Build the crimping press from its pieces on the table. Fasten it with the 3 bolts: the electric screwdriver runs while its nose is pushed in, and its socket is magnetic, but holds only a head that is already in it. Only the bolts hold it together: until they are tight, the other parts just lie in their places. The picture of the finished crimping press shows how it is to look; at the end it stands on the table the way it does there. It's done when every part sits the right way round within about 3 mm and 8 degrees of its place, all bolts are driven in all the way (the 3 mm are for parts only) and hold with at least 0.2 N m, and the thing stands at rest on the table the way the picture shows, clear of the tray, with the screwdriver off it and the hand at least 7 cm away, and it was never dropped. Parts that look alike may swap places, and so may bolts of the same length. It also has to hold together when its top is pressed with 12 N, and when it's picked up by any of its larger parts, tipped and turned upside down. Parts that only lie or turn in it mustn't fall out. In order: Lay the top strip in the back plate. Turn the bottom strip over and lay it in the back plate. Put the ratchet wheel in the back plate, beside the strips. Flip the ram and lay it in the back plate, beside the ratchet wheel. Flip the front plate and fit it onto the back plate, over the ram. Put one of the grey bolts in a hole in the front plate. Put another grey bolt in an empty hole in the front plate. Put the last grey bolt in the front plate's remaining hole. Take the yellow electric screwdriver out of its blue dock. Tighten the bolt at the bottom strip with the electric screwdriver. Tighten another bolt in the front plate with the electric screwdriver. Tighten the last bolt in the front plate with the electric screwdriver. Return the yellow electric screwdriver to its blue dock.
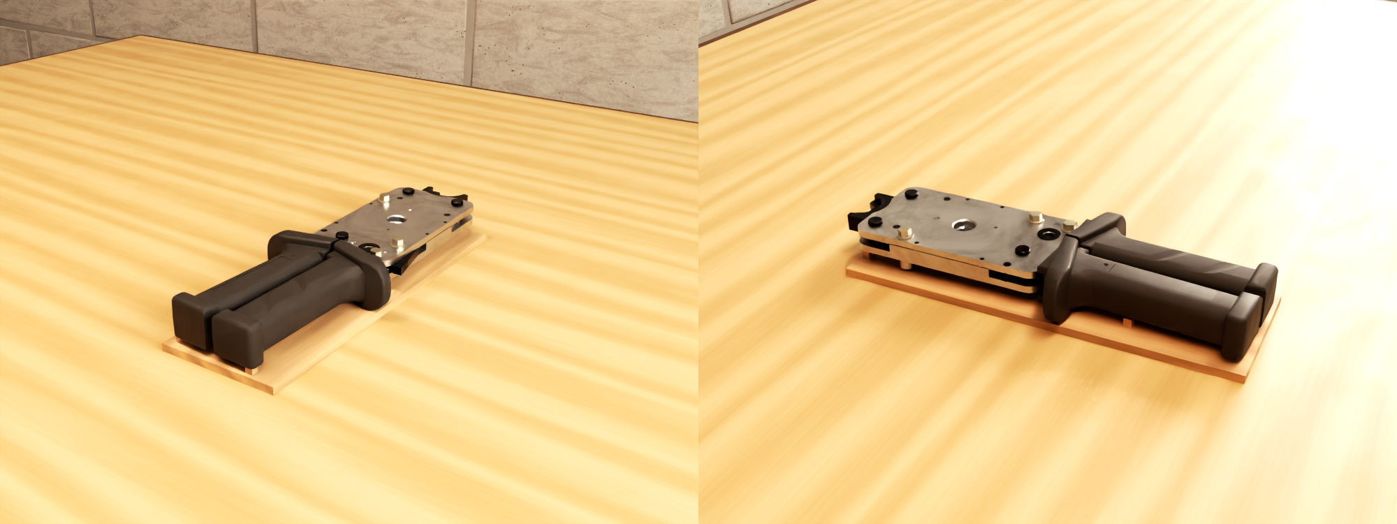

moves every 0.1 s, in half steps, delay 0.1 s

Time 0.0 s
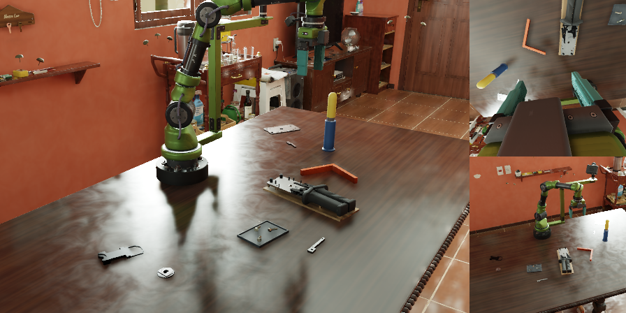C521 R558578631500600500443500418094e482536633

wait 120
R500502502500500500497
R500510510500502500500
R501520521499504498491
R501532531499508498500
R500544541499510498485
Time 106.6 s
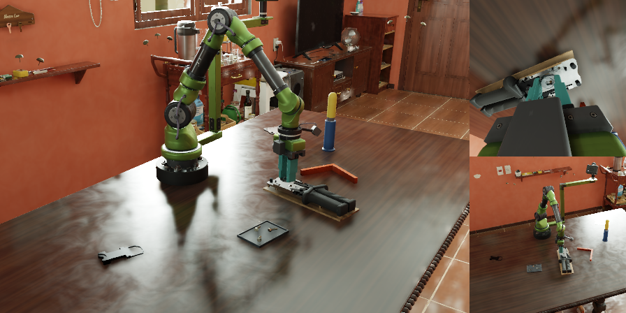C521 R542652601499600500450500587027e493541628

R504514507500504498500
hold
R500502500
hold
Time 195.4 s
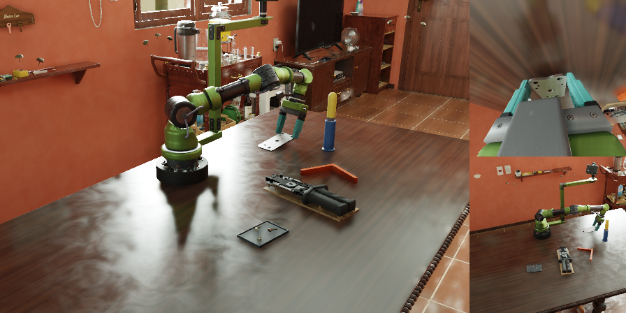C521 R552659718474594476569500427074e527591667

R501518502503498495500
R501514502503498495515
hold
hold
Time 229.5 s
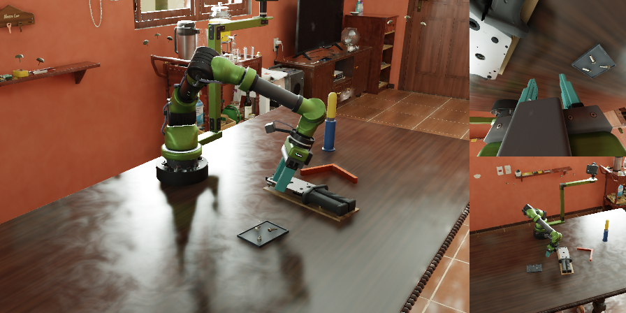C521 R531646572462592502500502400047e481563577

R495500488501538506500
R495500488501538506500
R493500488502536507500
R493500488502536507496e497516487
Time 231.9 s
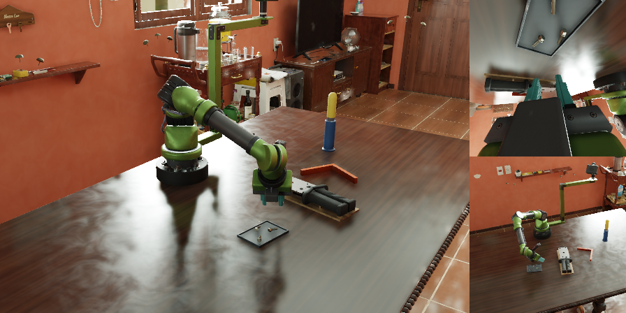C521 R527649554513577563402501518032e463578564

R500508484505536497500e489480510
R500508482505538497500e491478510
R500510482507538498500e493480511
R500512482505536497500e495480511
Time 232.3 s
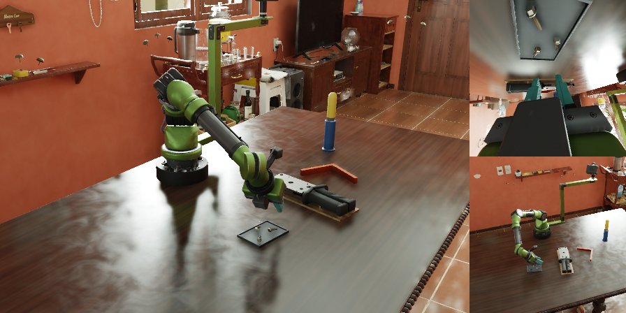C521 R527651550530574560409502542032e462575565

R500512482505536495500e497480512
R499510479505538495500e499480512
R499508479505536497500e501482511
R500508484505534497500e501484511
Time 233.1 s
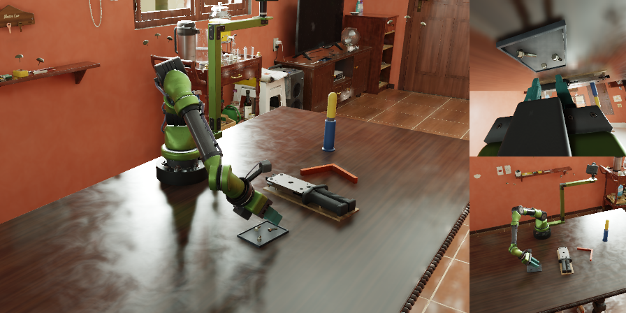C521 R527655543560568543441501581032e461567570

R499502496502508500500
R500500500500502500500
hold
R500500500
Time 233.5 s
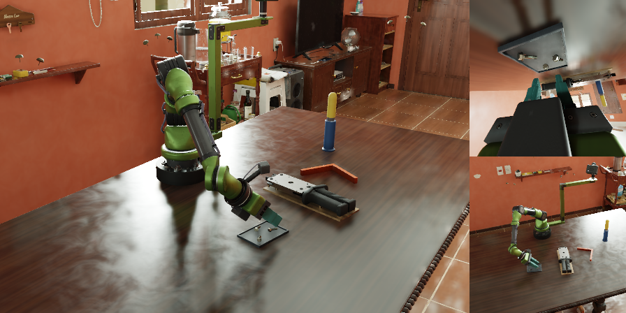C521 R527655542561567541444500583032e462567570

hold
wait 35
R500504500500500500490
R500512502
R500518502500500500486
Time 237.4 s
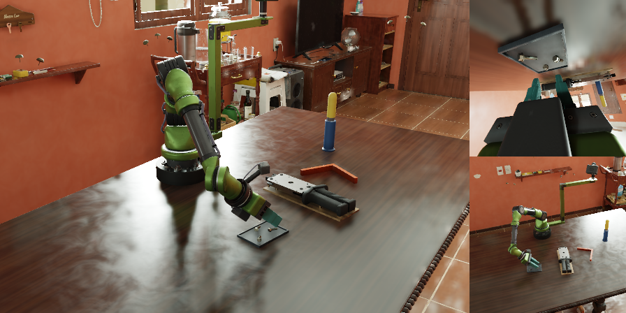C521 R527656542561567541444500583031e462567570

R500522502
R500522500
R502518500
R502514500
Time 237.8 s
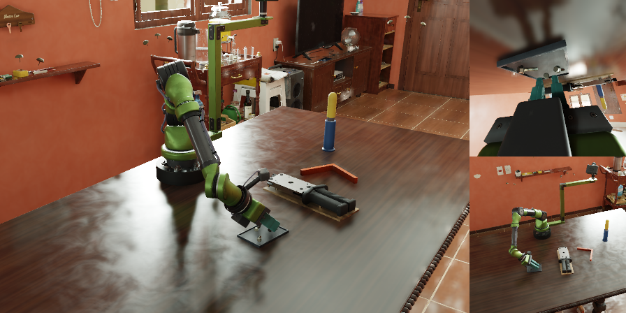C521 R527660542561567542444500583018e462569568

R500508500
hold
R498502500500500500482
hold
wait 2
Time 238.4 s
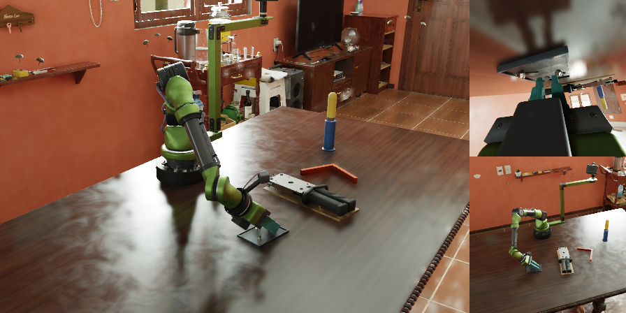C521 R527661542562567542444500583014e463570568

hold
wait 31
R500500502
R500490502
R501478502498498501500
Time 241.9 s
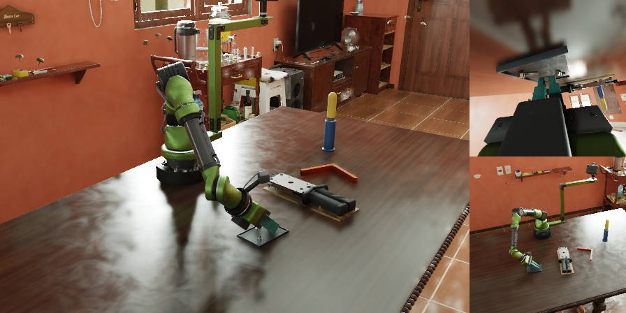C521 R527661542561567542444500583011e463570568

R507470512495492505500
R511468523492486508500
R515470532486482513500
R519470540484478517500
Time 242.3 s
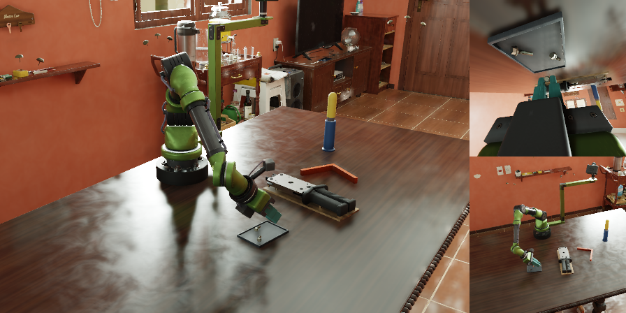C521 R529654547553574542436502577011e466562574

R520468544483474519500
R522466546483472519500
R524468545482474516500
R524474545480474516500
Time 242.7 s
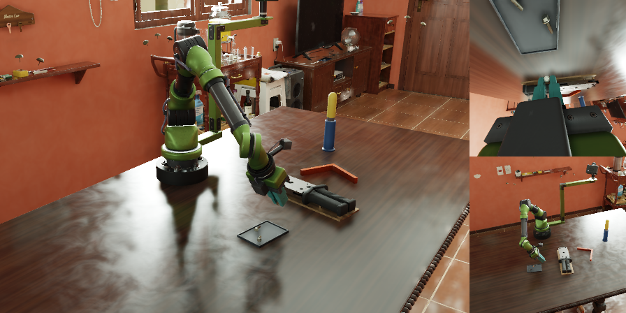C521 R534647557534585539422502563011e474553584

R522478545480472516500
R522482543480472514500
R524486543479474511500
R525490541477474511500
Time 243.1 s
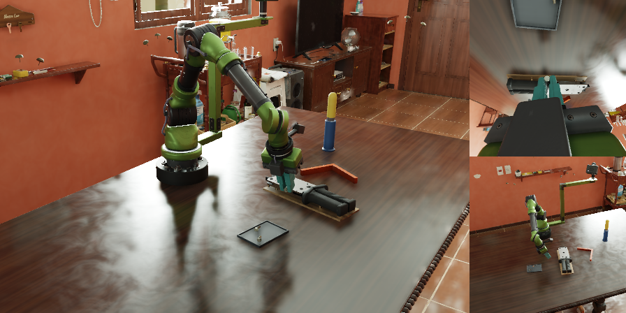C521 R539643566518594530411502545011e480548594

R525496541477474511500
R527500540477474511500
R525502541475474508500
R523502541474474506500
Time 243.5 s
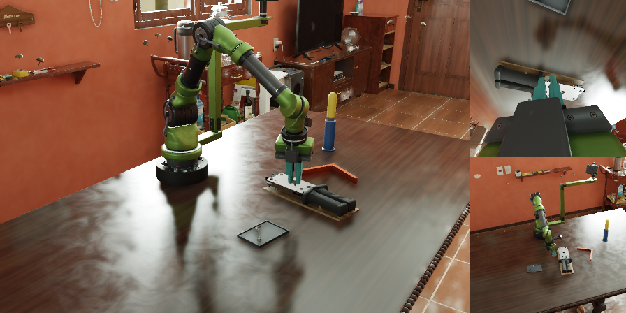C521 R545643575505599514403502525011e485545602

R523504539474474504500
R525506539476474504500
R527510542475474502500
R529510540473474500500
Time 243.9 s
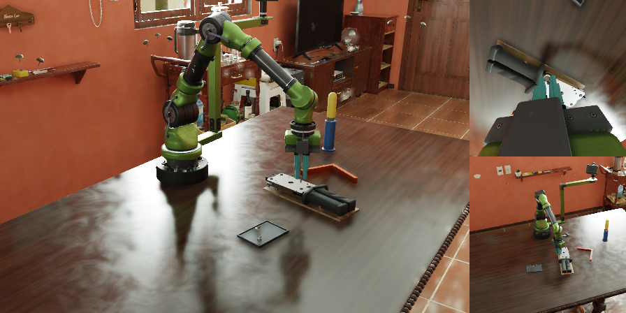C521 R550644584502600495400502505011e489543610

R529510540475474500500
R530510538475474500500
R530510536478476499500e519502523
R527508531480478499500
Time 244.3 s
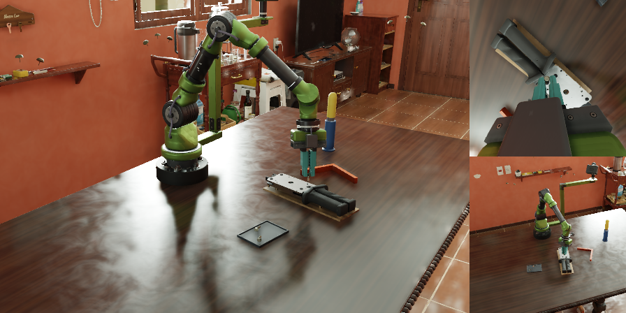C521 R556646592504598479401502487011e492543615

R521508524484482500500
R516508518488488499500
R508512510492494498500
R503514505496496499500
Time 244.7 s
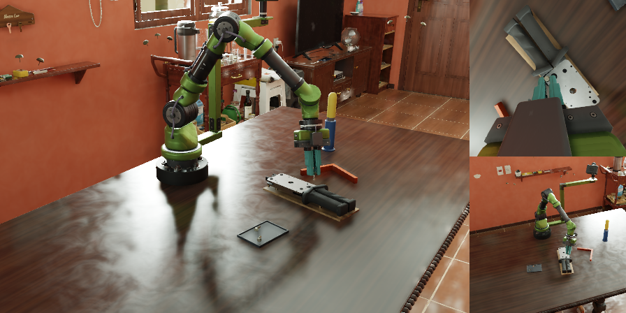C521 R561648597508595469403500476011e496544619

R501510502
hold
hold
hold
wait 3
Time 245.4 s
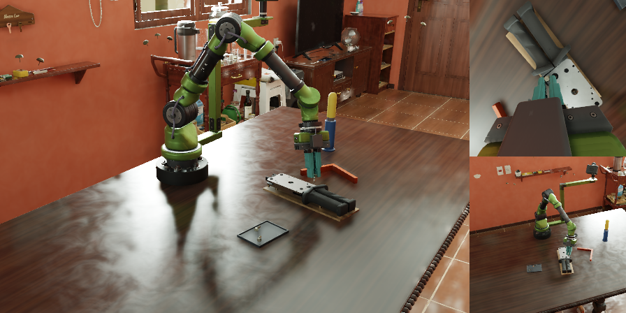C521 R561649597508594468403500474011e497544620

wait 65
R500504498502500500500
R500510498504498499500
R500514498507498498500
R499514498507498496500
R499512498507498498500
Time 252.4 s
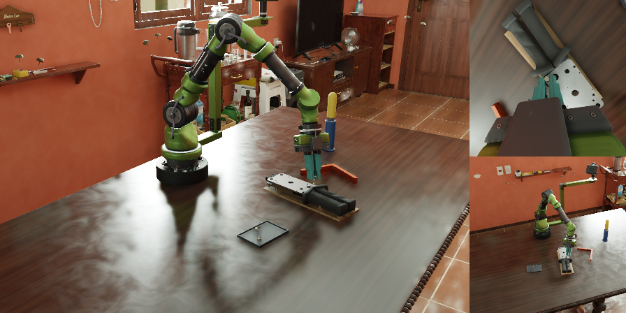C521 R561651597509595471404501474011e497545618

R501506496
R503504497
hold
R500502498
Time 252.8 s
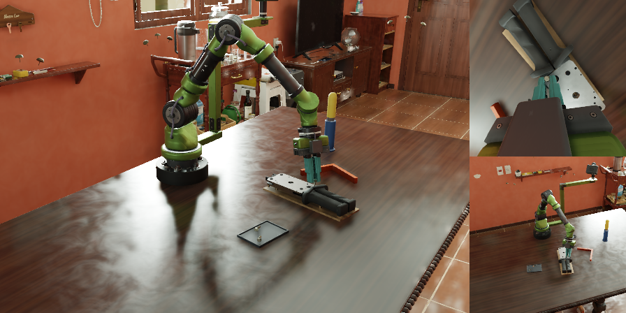C521 R561653596510596474404503473011e498545617

R500502498
R501502496
hold
hold
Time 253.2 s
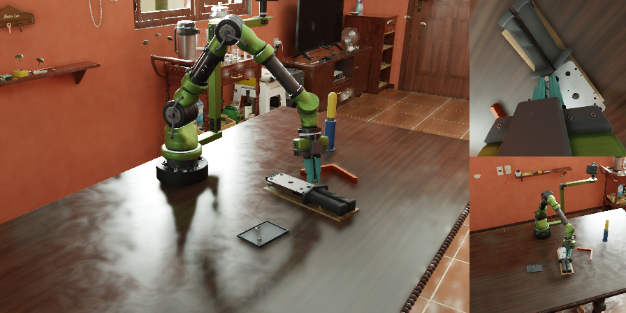C521 R561653596510596474404503473011e498546617

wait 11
R500500498499500498500
R500502498489500493500
R500502500478500488500
R500502502474500489500
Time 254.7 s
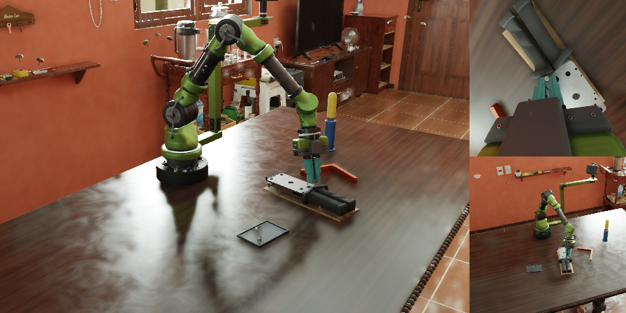C521 R561653596512595471404504473011e498545618

R501502502473500491500
R501504502473500493500
R501504502475500494500
R501502502485500494500
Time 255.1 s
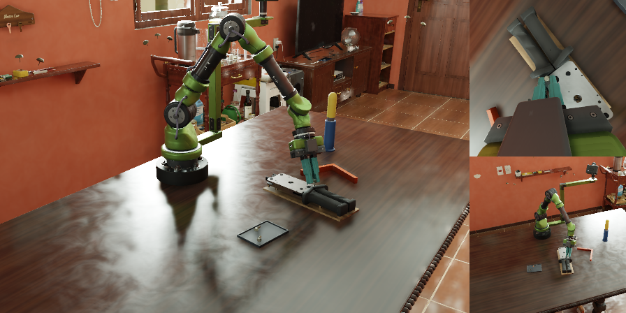C521 R561654597519585451404505471011e501545630

hold
hold
R502500500500498500500
hold
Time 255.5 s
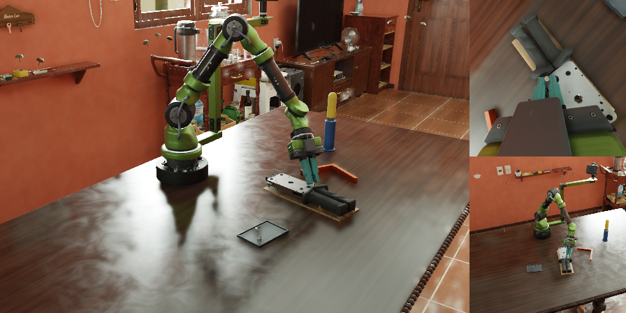C521 R561654597520582447404505472011e501546631

R502500500500498500515
R502500500500500500505
hold
hold
hold
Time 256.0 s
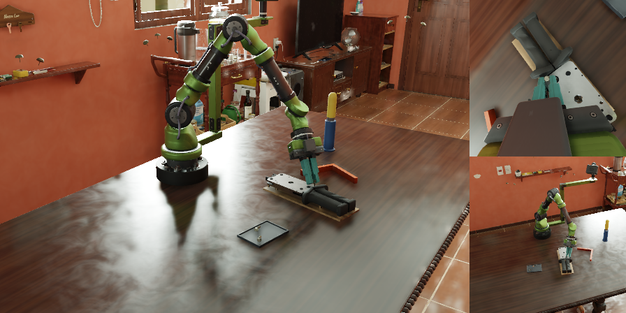C521 R561654597520582447404505471015e502546631

hold
hold
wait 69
R500498500
R500490500
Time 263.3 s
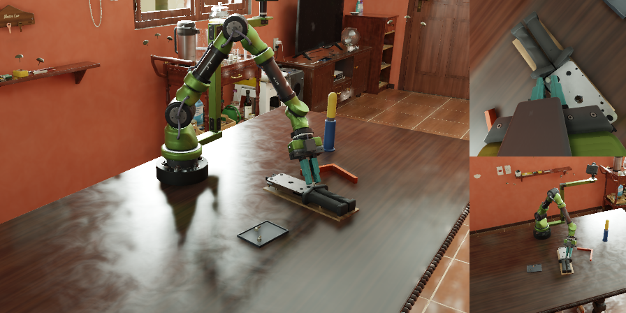C521 R561654597520582447404505471016e501546631

R498480500500500500504
R492474492506502499500
R482476481512506501503
R475482469517510504500
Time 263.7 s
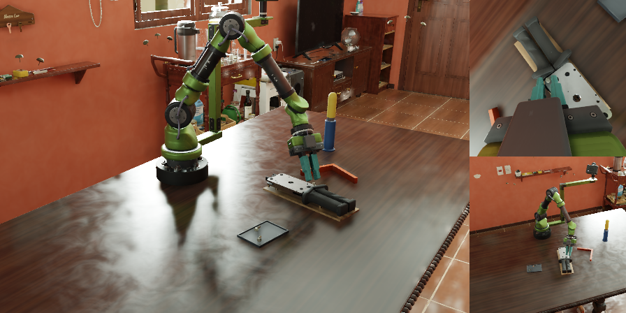C521 R560651596520583448404506472016e498544630

R469486459523514506500
R464488454530516505500
R458492453532516506504
R458494453530516505500
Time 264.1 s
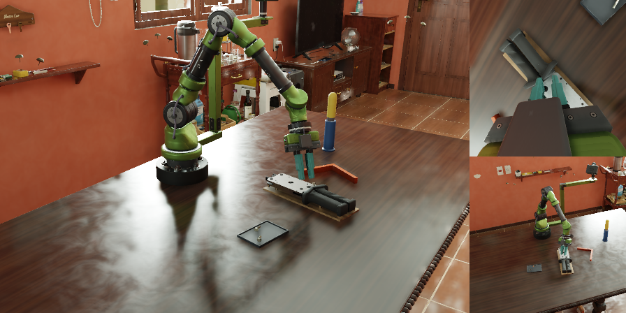C521 R552647586512593464401506484019e489540620

R458494453530516505506
R459494451532516504500
R459496451533516502500
R461498451531516501500
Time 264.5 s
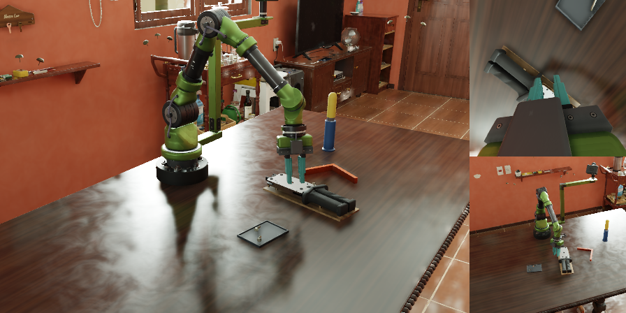C521 R544646577506598483400505496025e486541613

R461500451531516501504e483516444
R460504453531516499500
R462506454532516497500
R462510452532516497500
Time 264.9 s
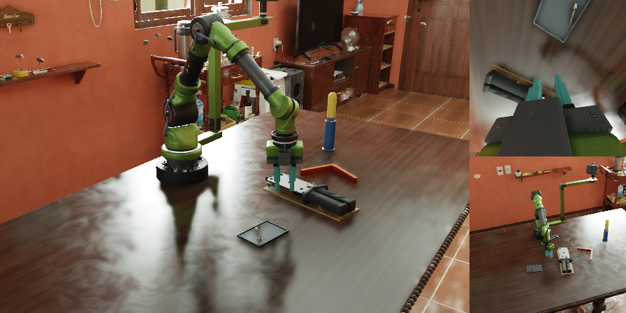C521 R534646565505599510401504512029e481545599

R461514449532516497500
R461518449530516495500
R462522452530516495504
R464524454528514495500
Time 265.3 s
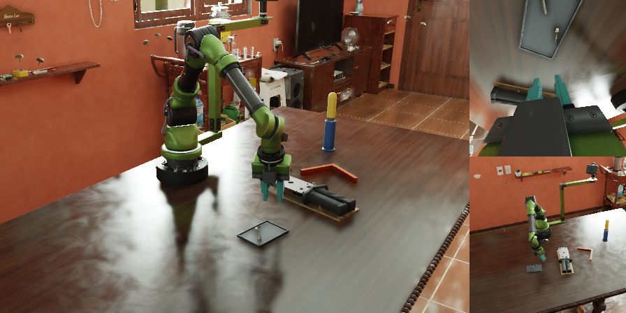C521 R527649556510595530403503523029e479551588

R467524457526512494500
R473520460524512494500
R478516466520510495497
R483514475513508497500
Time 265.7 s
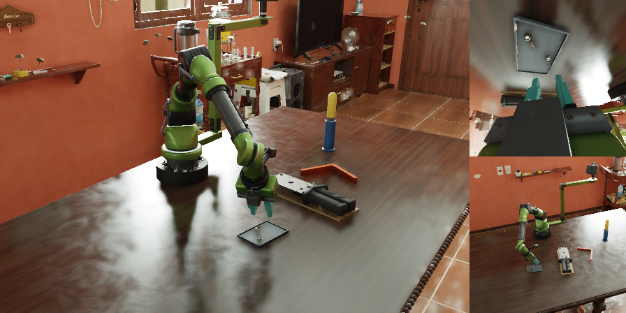C521 R519654545519585549406501534033e475565573

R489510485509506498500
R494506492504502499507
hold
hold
